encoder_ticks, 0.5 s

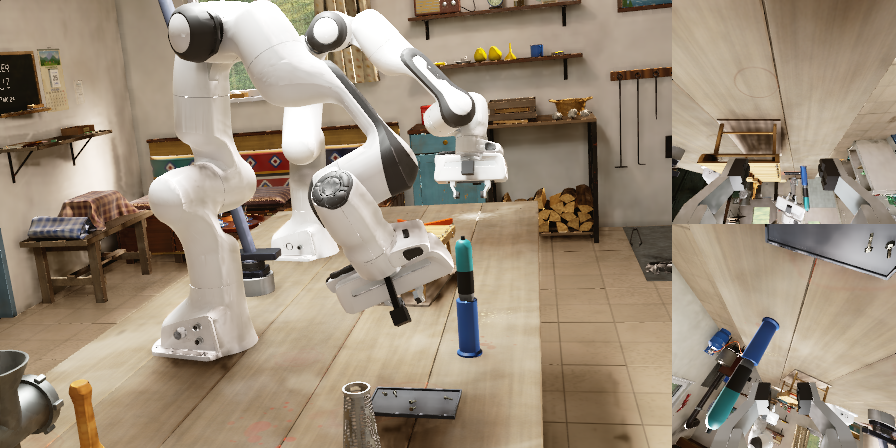R joints -21 8 -11 139 53 49 7, 494 -535 154, 27 52 -81, -93 -8 -36, 22. L joints -9 6 6 138 35 45 -126, 531 337 164, -5 -42 -91, 99 -11 0, 60. Camera 720 -1784 579, -26 94 -22, 97 24 -9
1813,2139,1923,3634,2649,2609,2125,22,1947,2119,2113,3623,2443,2563,611,60

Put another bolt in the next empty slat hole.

1741,2326,1888,3514,2771,2683,2289,22,1946,2119,2112,3622,2443,2563,611,60
